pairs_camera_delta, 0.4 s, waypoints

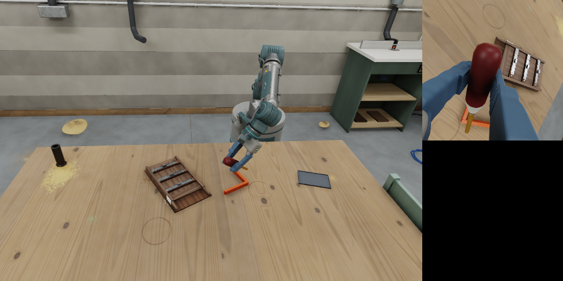R 63 86 1098, -59 74 32, -56 -66 50, 32. Base. Camera 1654, 3 -82 -56

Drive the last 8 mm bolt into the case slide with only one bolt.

position x=-146 y=-41 z=-9 rotation rx=-8.7 ry=+4.3 rz=+25.5 grip=-9
